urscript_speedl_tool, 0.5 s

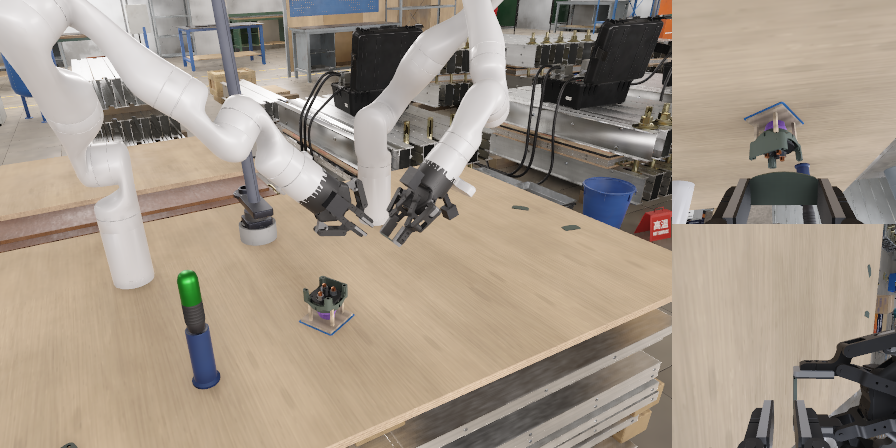R 32 410 865, 63 71 32, 63 -71 32, 14. L 104 437 884, -61 73 -31, 39 -7 -92, 46. Camera 605, -1 43 90, 100 3 0

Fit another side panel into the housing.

speedl(in_tool([0.000, 0.000, 0.000, 0.00, 0.00, 0.00]), a=5) # right
rq_move(211) # right
speedl(in_tool([-0.029, -0.019, 0.015, 0.00, -0.03, -0.15]), a=5) # left
rq_move(147) # left
